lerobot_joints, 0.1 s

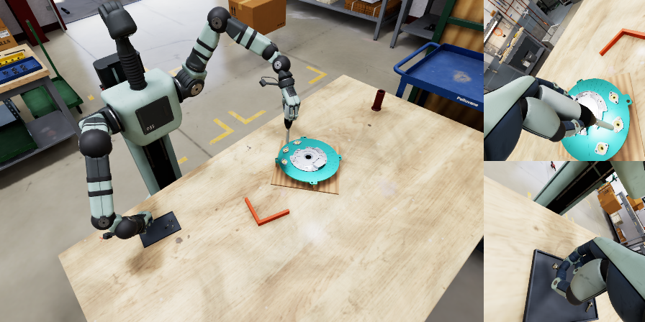R joints 120 8 -24 93 -55 -56 -124, 394 -265 22, -2 2 -100, -75 67 3, 0, tips 15 35 90, 16 45 91, 6 38 53, -8 36 47. L joints 164 23 -35 102 -29 -27 -38, 484 406 227, 3 -5 -100, -96 27 -4, 27, tips 13 -19 104, 20 -59 105, 6 -59 105, -8 -36 47. Torso joints 627. Base. Camera 1124 -329 983, -56 41 -72, 65 75 -7
{"right_j1.pos": 120.1, "right_j2.pos": 8.4, "right_j3.pos": -24.4, "right_j4.pos": 92.8, "right_j5.pos": -54.8, "right_j6.pos": -55.8, "right_j7.pos": -124.2, "right_grip.pos": 0, "right_thumb_x.pos": 15.3, "right_thumb_y.pos": 34.6, "right_thumb_z.pos": 89.6, "right_index_x.pos": 15.7, "right_index_y.pos": 44.9, "right_index_z.pos": 91.4, "right_middle_x.pos": 5.6, "right_middle_y.pos": 37.5, "right_middle_z.pos": 53.1, "right_ring_x.pos": -8.5, "right_ring_y.pos": 36.1, "right_ring_z.pos": 46.9, "left_j1.pos": 164.1, "left_j2.pos": 22.6, "left_j3.pos": -35.1, "left_j4.pos": 102.4, "left_j5.pos": -29.1, "left_j6.pos": -27.4, "left_j7.pos": -37.8, "left_grip.pos": 33, "left_thumb_x.pos": 13.4, "left_thumb_y.pos": -19.1, "left_thumb_z.pos": 104.5, "left_index_x.pos": 20.2, "left_index_y.pos": -58.7, "left_index_z.pos": 105.1, "left_middle_x.pos": 5.6, "left_middle_y.pos": -58.5, "left_middle_z.pos": 105.3, "left_ring_x.pos": -8.5, "left_ring_y.pos": -36.0, "left_ring_z.pos": 47.1, "t1.pos": 626.8, "forward.pos": 0.0, "left.pos": 0.0, "turn_left.pos": 0.0}

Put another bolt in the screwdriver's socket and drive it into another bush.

{"right_j1.pos": 122.4, "right_j2.pos": 12.7, "right_j3.pos": -19.5, "right_j4.pos": 91.5, "right_j5.pos": -55.9, "right_j6.pos": -59.7, "right_j7.pos": -116.6, "right_grip.pos": 0, "right_thumb_x.pos": 17.7, "right_thumb_y.pos": 43.5, "right_thumb_z.pos": 85.0, "right_index_x.pos": 17.8, "right_index_y.pos": 34.9, "right_index_z.pos": 84.4, "right_middle_x.pos": 5.7, "right_middle_y.pos": 37.6, "right_middle_z.pos": 53.1, "right_ring_x.pos": -8.4, "right_ring_y.pos": 35.9, "right_ring_z.pos": 47.0, "left_j1.pos": 164.8, "left_j2.pos": 20.6, "left_j3.pos": -35.9, "left_j4.pos": 101.4, "left_j5.pos": -32.4, "left_j6.pos": -29.6, "left_j7.pos": -35.6, "left_grip.pos": 14, "left_thumb_x.pos": 16.3, "left_thumb_y.pos": -47.9, "left_thumb_z.pos": 93.6, "left_index_x.pos": 18.2, "left_index_y.pos": -43.3, "left_index_z.pos": 100.1, "left_middle_x.pos": 5.7, "left_middle_y.pos": -46.4, "left_middle_z.pos": 101.0, "left_ring_x.pos": -8.4, "left_ring_y.pos": -36.0, "left_ring_z.pos": 47.1, "t1.pos": 626.7, "forward.pos": 0.0, "left.pos": 0.1, "turn_left.pos": 0.0}
